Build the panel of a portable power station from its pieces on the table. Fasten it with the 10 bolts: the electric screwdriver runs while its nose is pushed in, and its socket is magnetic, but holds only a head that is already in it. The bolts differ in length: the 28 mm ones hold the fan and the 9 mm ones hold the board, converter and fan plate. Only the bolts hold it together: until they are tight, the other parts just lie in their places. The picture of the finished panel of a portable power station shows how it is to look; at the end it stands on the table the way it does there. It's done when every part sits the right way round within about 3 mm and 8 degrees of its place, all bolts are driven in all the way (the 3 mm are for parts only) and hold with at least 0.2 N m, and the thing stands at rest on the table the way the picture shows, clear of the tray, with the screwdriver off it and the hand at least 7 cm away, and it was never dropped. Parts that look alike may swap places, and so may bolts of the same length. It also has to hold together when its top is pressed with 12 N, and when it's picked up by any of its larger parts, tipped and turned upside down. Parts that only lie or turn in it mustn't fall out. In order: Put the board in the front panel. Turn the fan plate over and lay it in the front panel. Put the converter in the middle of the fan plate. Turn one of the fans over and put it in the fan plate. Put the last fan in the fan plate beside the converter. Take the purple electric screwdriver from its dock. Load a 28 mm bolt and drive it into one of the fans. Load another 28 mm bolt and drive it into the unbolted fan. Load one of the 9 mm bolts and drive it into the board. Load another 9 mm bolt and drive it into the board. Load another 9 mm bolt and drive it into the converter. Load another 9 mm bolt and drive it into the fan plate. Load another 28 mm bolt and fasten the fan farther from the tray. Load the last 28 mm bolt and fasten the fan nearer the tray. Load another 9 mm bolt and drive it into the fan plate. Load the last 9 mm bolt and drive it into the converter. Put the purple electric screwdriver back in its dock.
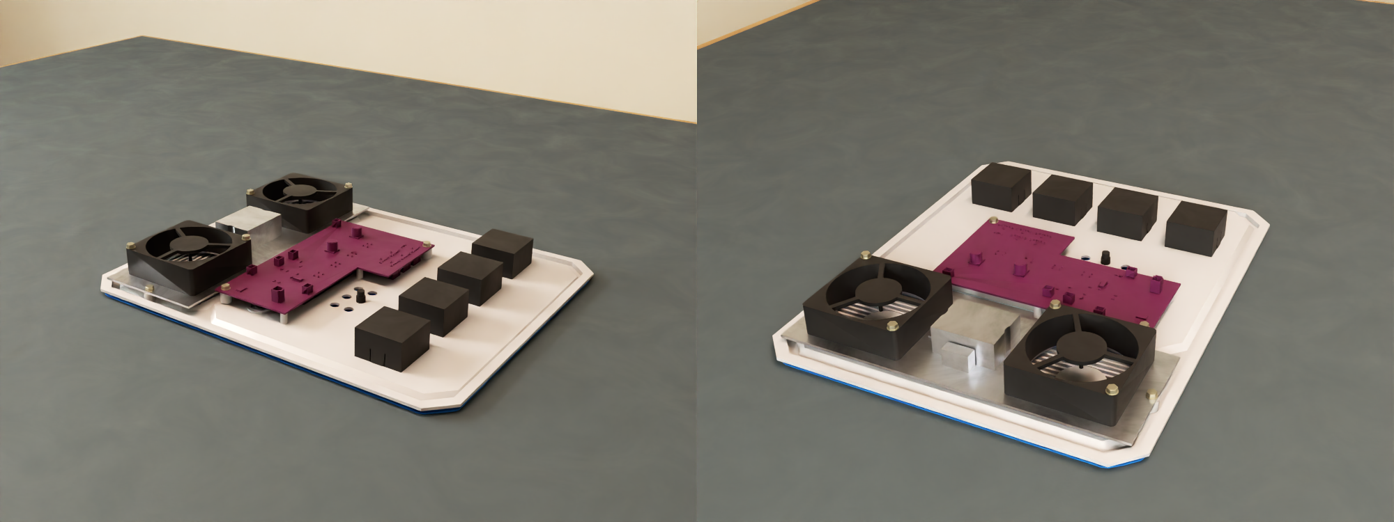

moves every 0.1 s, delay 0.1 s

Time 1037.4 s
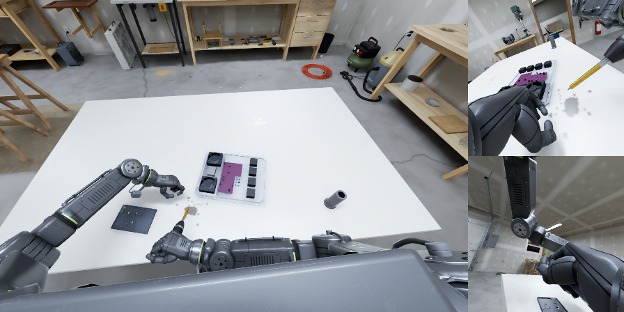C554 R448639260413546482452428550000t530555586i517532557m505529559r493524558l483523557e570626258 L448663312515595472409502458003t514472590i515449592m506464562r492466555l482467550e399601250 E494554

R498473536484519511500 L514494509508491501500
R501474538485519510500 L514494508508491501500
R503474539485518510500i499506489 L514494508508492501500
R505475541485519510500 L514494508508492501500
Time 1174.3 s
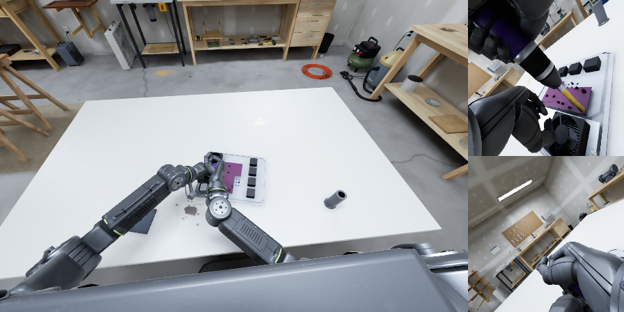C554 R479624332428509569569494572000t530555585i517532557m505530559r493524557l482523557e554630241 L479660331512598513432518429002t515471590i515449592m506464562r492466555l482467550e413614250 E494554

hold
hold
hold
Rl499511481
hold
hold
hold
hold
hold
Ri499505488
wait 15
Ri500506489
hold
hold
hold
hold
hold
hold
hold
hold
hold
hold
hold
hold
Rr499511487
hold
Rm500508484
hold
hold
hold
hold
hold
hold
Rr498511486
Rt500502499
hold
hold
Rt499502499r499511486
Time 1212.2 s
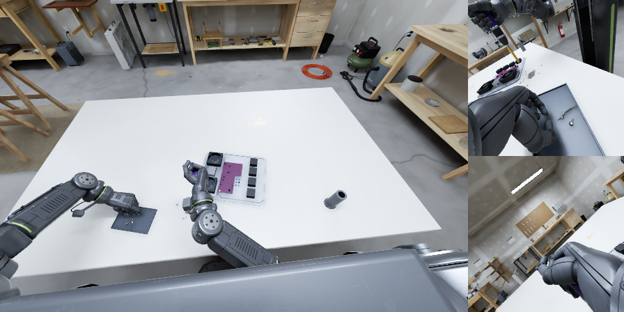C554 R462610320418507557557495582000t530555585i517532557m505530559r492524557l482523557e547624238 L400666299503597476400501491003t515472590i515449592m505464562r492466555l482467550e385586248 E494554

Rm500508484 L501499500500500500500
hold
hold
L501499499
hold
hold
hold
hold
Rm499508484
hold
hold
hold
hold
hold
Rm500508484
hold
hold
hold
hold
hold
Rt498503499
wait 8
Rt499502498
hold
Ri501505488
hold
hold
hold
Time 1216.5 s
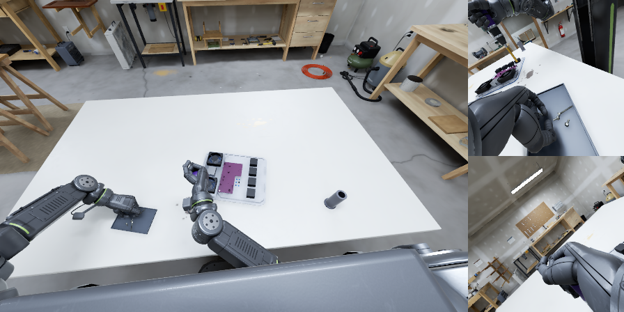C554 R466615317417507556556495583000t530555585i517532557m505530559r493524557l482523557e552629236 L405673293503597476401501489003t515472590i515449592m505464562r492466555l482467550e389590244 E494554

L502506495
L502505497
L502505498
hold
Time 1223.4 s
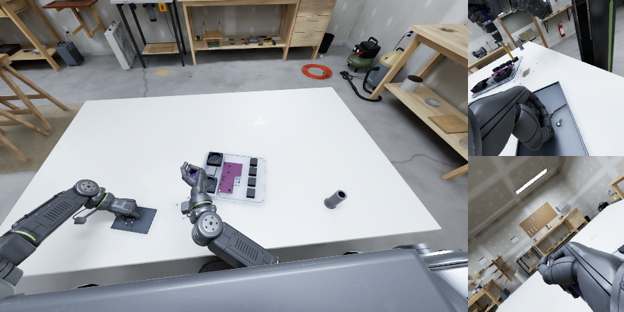C554 R464615314415508553552491585000t530555586i517532557m505530559r493524557l482523557e552630237 L405676292503597476401501489000t515466589i516454591m505463555r492465549l482466545e391595241 E494554

R476505462514483490500 L500492500
R477507459515482489500 L501489499e493489501
R477508457515481489500 L502485500500499500500
R479510456516481489500 L506483500
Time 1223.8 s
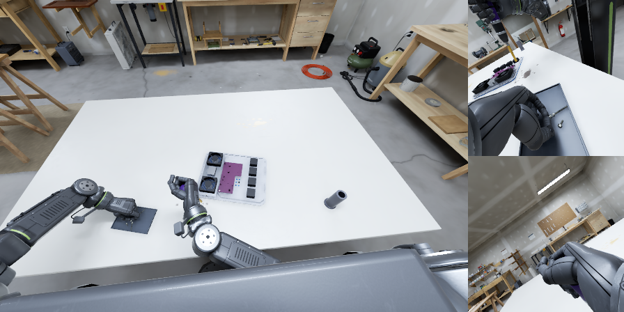C554 R452612306409510541537473589000t530555586i517532557m505530559r493524557l482523557e551625240 L401669295503597476400501490000t515466589i516455591m505463555r492465549l482466545e385587245 E494554

R480512456516481489500t499502498 L514485502498497500500
R483514456516481489500 L525488505497495500500e498495502
R485516456516481489500 L536493508496493499500
R488517457515481489500 L545497510495492499500
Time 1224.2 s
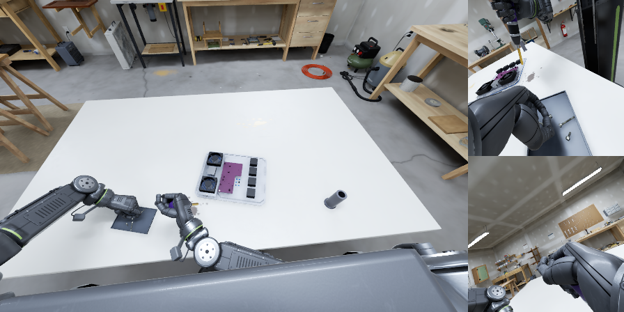C554 R445615292404515524516455588000t530555585i517532557m505530559r493524557l482523557e555625243 L405664296504597474401500487000t515466589i516455591m505463555r492465549l482466545e383584245 E494554

R490519458516481489500 L553500512494491498500
R491519459516481489500i499506489 L558501513494490498500
R493521460516481489500 L561501514494490498500
R495522461516481488500 L561501514494490498500
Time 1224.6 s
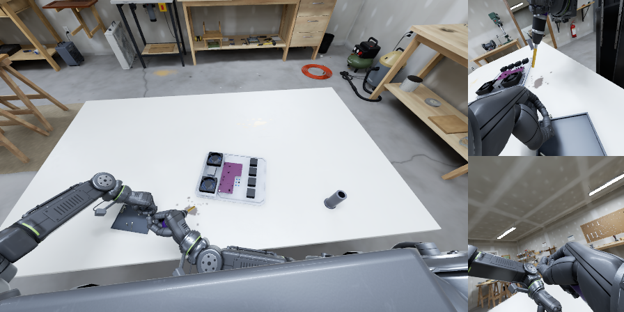C554 R446626276403523508493441580000t530555585i517532557m505530559r493524557l482523557e564629245 L425670296508595469403500476000t515466589i516455591m505463555r492465549l482466545e390592243 E494554

R498523463516481488500 L555504512495491499500
R500524464516481488500 L547508510495492499500
R502525465516481488500 L533513506
R503526466516481489500 L521515503498496499500
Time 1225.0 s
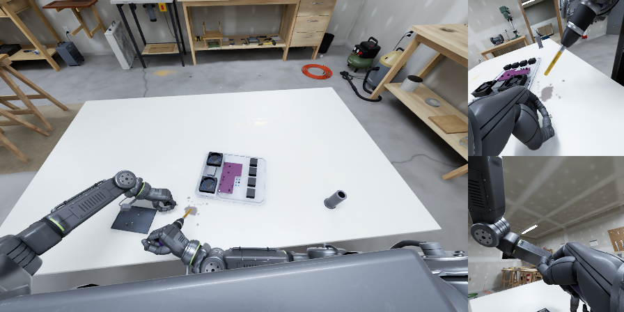C554 R445634264406534494471431566000t530555585i517532557m505530559r493524557l482523557e566628251 L441671300512592464405500467000t515466589i516455591m505463555r492465549l482466545e394597247 E494554

R505526468516481489500 L511514501
R507527471516481489500 L505511500
R509528473517481488500 L503508499
R511528475517481488500 L501506499
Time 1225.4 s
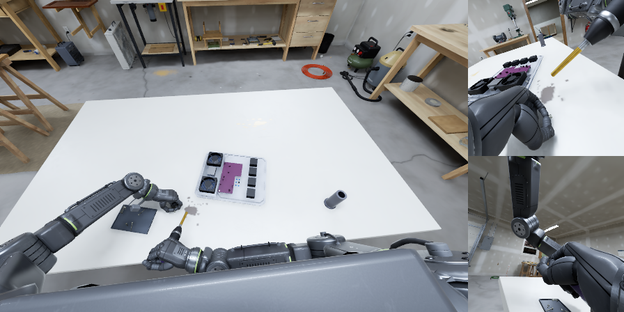C554 R446643254413546483452426547000t530555585i517532557m505530559r493524557l482523557e568627258 L445676301514592463406500465000t515466589i516455591m505463555r492465549l482466545e398601249 E494554

R512527477517481488500
R514527479516481489500
R515527481516482489500
R515528484516482489500i500506489
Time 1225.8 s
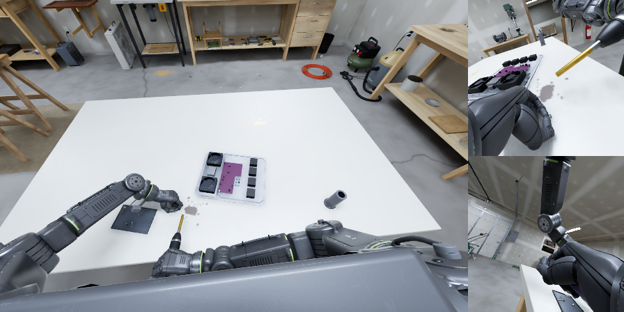C554 R450651246423559476437426523000t530555585i517532557m505530559r493524557l482523557e568624265 L445677301514592463406500465000t515466589i516455591m505463555r492465549l482466545e399601249 E494554

R512531489516482489500
R506534495515483490500
R495534503511488492500m499508484
R487532510
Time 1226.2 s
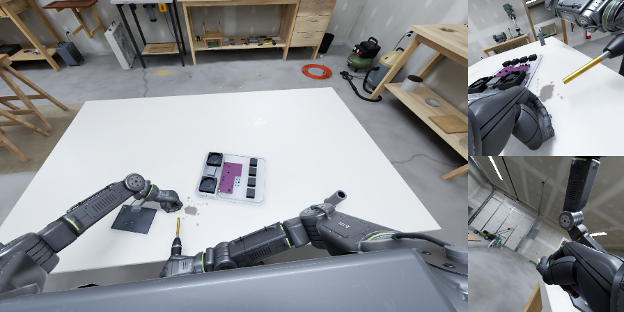C554 R453662243434570473427431499000t530555585i517532557m505530559r493524557l482523557e565620275 L445677301514592463406500465000t515466589i516455590m505463555r492465549l482466545e399601249 E494554

R485525512
R488517512 Li500502500
R493510511
R496506509
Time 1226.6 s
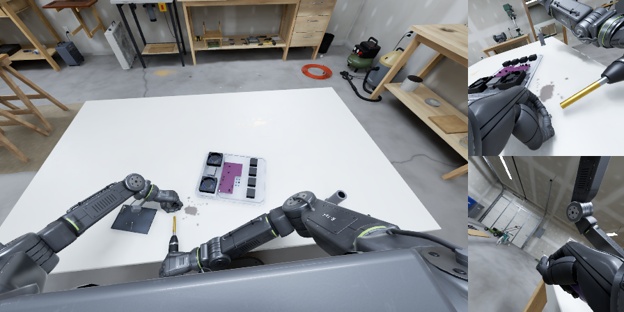C554 R449670246437573473425434494000t530555585i517532557m504530559r493524557l482523557e554617281 L445677301514592463406500465000t515466589i516455591m505463555r492465549l482466545e399601249 E494554

hold
R500501503
R501500500502500500500
R501499500
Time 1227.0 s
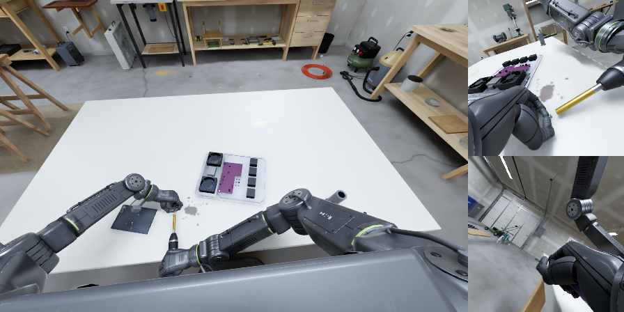C554 R448671248437573473425434494000t530555585i517532557m504530559r493524557l482523557e551615282 L445677301514592463406500465000t515466589i516455591m505463555r492465549l482466545e399601249 E494554

Rt499501500
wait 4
Rt499502499
hold
Rm500508484
hold
L501501499
hold
hold
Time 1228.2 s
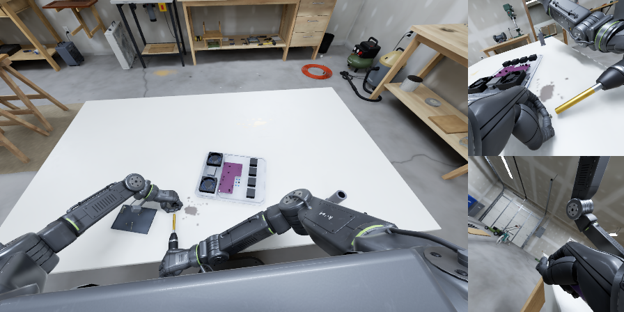C554 R448671248437573473425434493000t530555586i517532557m505530559r493524557l482523557e552615282 L445677301514592463406500465000t515466589i516455591m505463555r492465549l482466545e399601249 E494554

hold
hold
Rt499502498
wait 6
Le505508496
Rt499502500e497498504
hold
hold
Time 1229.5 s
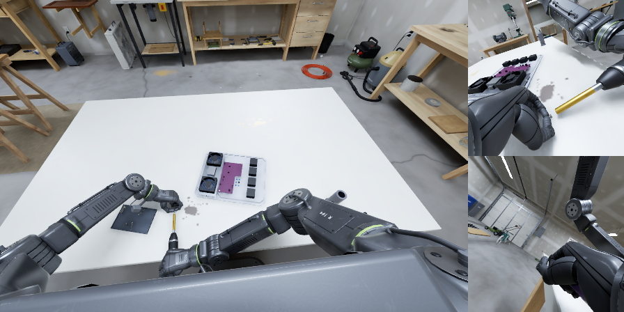C554 R448671248437573473425434494000t530555585i517532557m505530559r493524557l482523557e552615282 L445677301514592463406500465000t515466589i516455591m505463555r492465549l482466545e399603249 E494554

hold
hold
hold
hold
Rt499502498
hold
hold
hold
hold
Lt500497499
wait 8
Rt499502500
hold
hold
hold
hold
hold
hold
Rt498502498
hold
hold
Ri501506489
hold
hold
Rt499502499m499508484
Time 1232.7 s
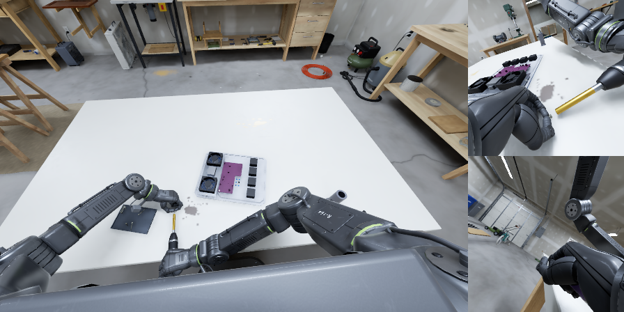C554 R448671248437573473425434493000t530555585i517532557m505530559r493524557l482523557e551615283 L445677301514592463406500465000t515466589i516455591m505463555r492465549l482466545e400603248 E494554

hold
hold
hold
Ri500506489
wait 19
Rm500508483
Ri499506489
Rt500502499
hold
hold
hold
hold
hold
Rt499502499
hold
hold
hold
R501501501t498502499m500508484
R502503503
R502504504
R501505505
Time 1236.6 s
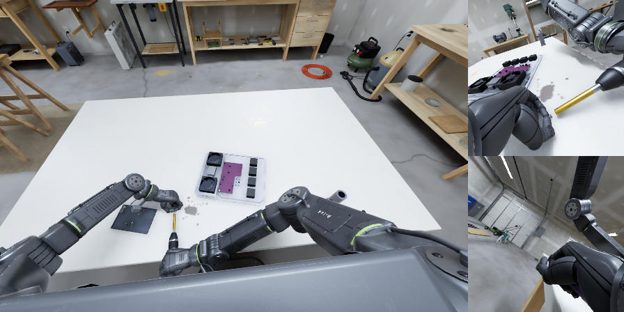C554 R448671249437573473425434494000t530555586i517532557m505530559r493524557l482523557e551614284 L445677301514592463406500465000t515466589i516455591m505463555r492465549l482466545e400603248 E494554

R500504505
R499503505
R500501504m499508484
R500501503
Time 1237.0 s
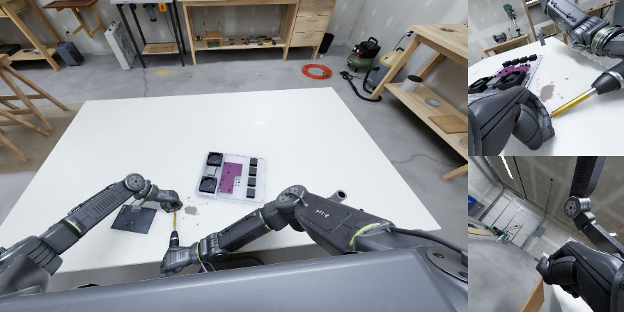C554 R448673250437573474426434493000t530555586i517532557m505530559r493524557l482523557e549614284 L445677301514592464406500465000t515466589i516455591m505463555r492465549l482466545e400603248 E494554

R500500503
R500500503
R500500504
R500500504
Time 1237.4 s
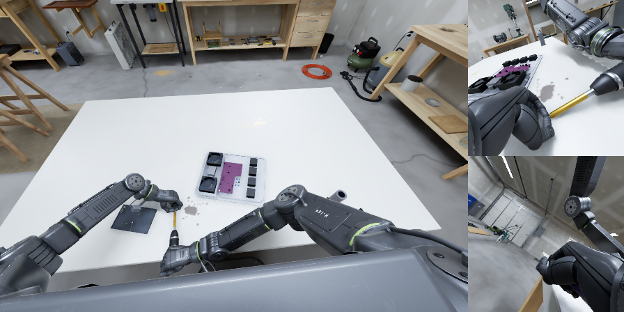C554 R447673251437573474425434493000t530555586i517532557m504530559r493524557l482523557e549614285 L445677301514592464406500465000t515466589i516455591m505463555r492465549l482466545e400603248 E494554

R500499505
R500499505e498498502 L501502498
R500499505
R501500505t499502498e499500500
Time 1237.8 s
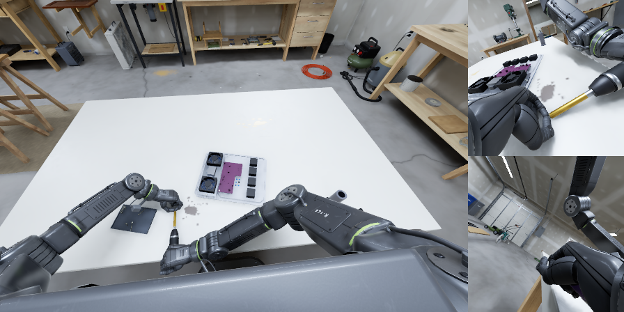C554 R447673252437573474425434493000t530555586i517532557m504530559r493524557l482523557e548613285 L445677302514592464406501465000t515466589i516455591m505463555r492465549l482466545e400603248 E494554

L501503497
hold
L501502497
R500500502
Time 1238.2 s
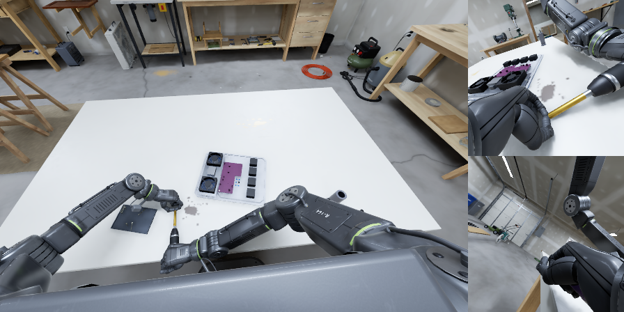C554 R447674253437573475425434493000t530555585i517532557m504530559r493524557l482523557e549614284 L445677302514592464406501465000t514465589i516455591m505463555r492465549l482466545e400603249 E494554

Rm500508484
Rt499502500
R501499500
R502499498
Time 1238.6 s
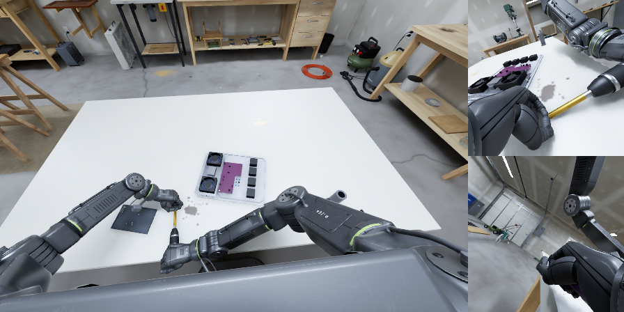C554 R447674253437574475425434493000t530555585i517532557m505530559r493524557l482523557e549614284 L445677302514592464406501465000t514465589i516454591m505463555r492465549l482466545e400603249 E494554

R502499497t499502499
R502499496
Lt501499500
hold
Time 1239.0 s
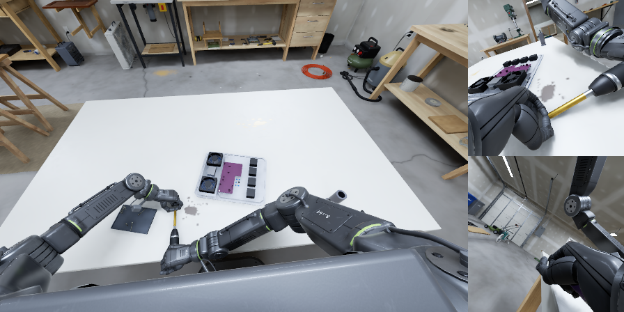C554 R447674252437574475425434493000t530555586i517532557m505530559r493524557l482523557e549614283 L445677302514592464406501465000t514465589i516454591m505463555r492465549l482466545e400603248 E494554

hold
Rl499511481
hold
R501499498499499500500
Rt499502498
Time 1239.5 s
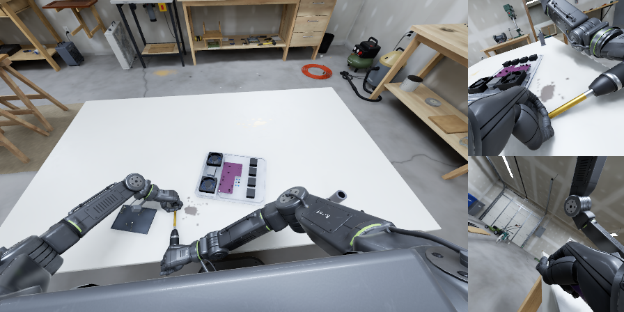C554 R447674252437573474425434493000t530555586i517532557m505530559r493524557l482523557e549614283 L445677301514592464406501465000t514466589i516455591m505463555r492465549l482466545e400603248 E494554

hold
R500499499499500500500i500506489r498511487
hold
hold
hold
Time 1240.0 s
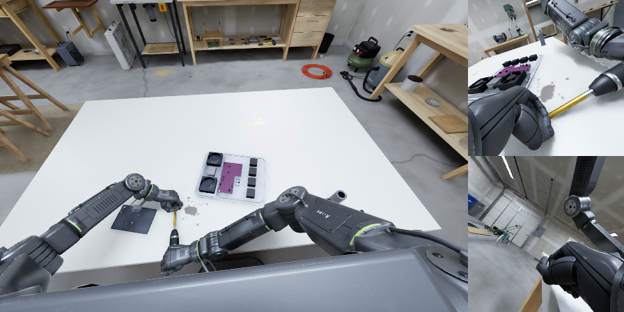C554 R447673252437573474426434493000t530555585i517532557m505530559r492524558l482523557e549614283 L445677301514592464406501465000t514466589i516455591m505463555r492465549l482466545e400603248 E494554

hold
Rr499511486
hold
R501499499
R501499498t499501500 Lt500499500i500501500
R502498497 Lt500501500i500499500
R502498496 Lt500502500i500498500
R502498495 L500502498
R502497495t499502499 L500501498
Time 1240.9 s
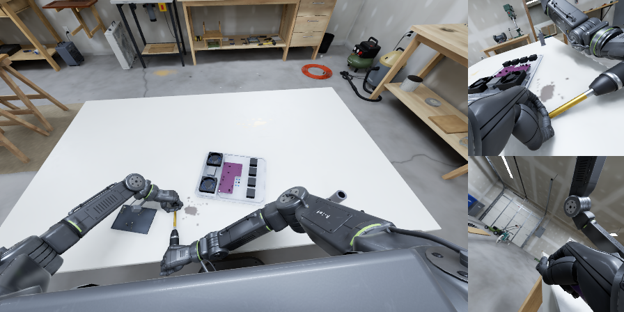C554 R447673251437573474426434493000t530555586i517532557m505530559r493524558l482523557e549614283 L445677301514592464406501465000t515466588i516454590m505463555r492465549l482466545e400603248 E494554

R502496494 Lt500502501
R502495494 L500500498i499498501
R502494494 L501499499t499503501
Li499498501
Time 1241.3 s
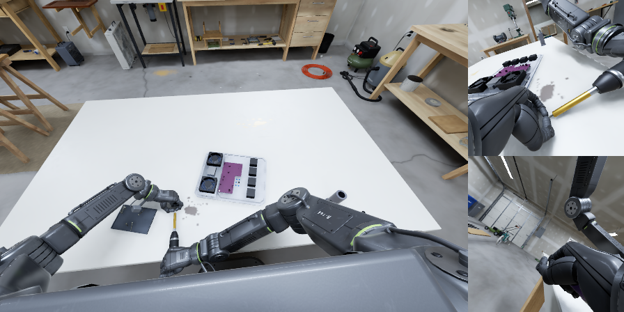C554 R448673250437573473426434493000t530555586i517532557m505530559r493524558l482523557e550615283 L445677301514592464406501465000t515467588i516454590m505463555r492465549l482466545e400603248 E494554

Lt499503501
Ri500505489 Li499498501
Lt500502501i499498501
hold
R501499499502500500500 Lt500501501
hold
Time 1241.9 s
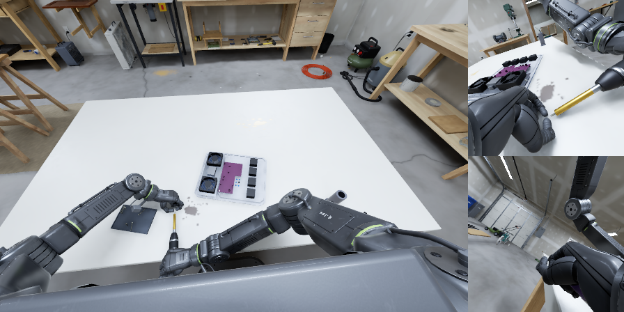C554 R448672249437573473426434494000t530555586i517532557m505530559r493524558l482523557e551615282 L445677301514592463406500465000t514469589i515452591m505463555r492465549l482466545e400603248 E494554

Rr499510485 Lt500500501i500499501
hold
Li500500501
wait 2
Lt500499500
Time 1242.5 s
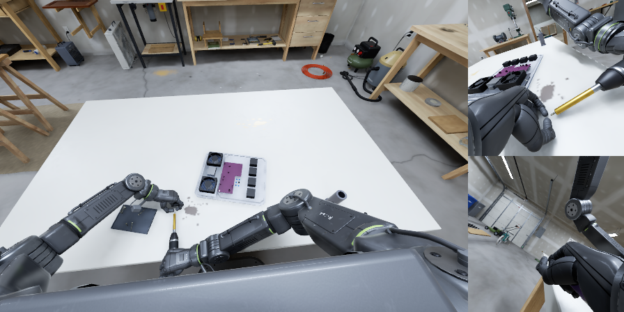C554 R448672249437573474426434493000t530555586i517532557m505530559r493524557l482523557e552616282 L445677301514592463406500465000t515469590i516452591m505463555r492465549l482466545e400603248 E494554

hold
hold
hold
Li499501500
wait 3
Rt498503498r498511486
hold
Lt500500499
Rm499508484 Lt499500499i500501500
Rt499502499
Li500501499
Lt501500500
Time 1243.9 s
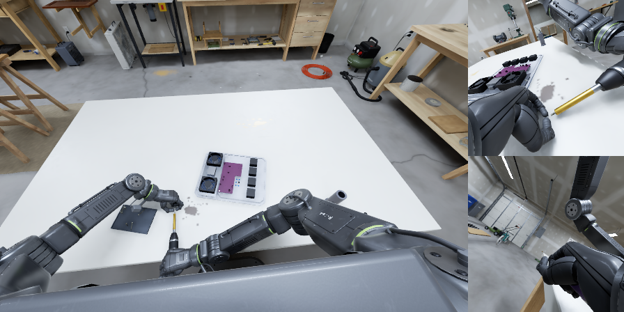C554 R448672249437573474426434493000t529555585i517532557m504530559r492524557l482523557e552616282 L445677301514592463406500465000t514468589i516453591m505463555r492465549l482466545e400603248 E494554

Lt501500500
hold
hold
Li500499501
hold
hold
Li499499501
Rr499511486
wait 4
Rm500508483
hold
hold
Li499498501
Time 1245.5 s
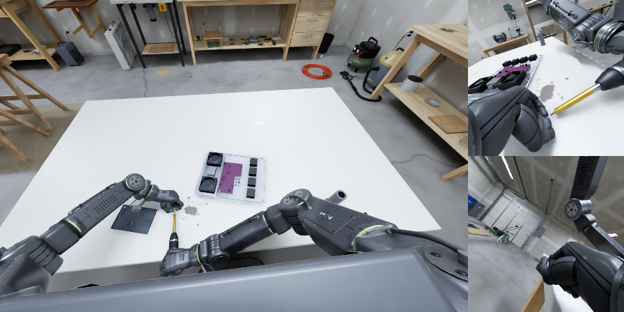C554 R448672249437573474426434493000t529555585i517532557m505530559r493524557l482523557e552616282 L445677301514592463406500465000t515468589i516453591m505463555r492465549l482466545e400603248 E494554

hold
hold
hold
L501500499
hold
Rm500508484
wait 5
Rt500502499
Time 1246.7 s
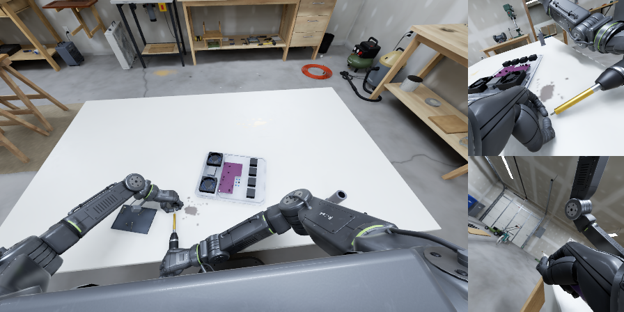C554 R448672249437573474426434493000t529555585i517532557m505530559r493524557l482523557e552616282 L445677301514592463406500465000t515468589i516452591m505463555r492465549l482466545e400603248 E494554

hold
hold
Rt499502499
hold
Rm499508484
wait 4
Li499498502
hold
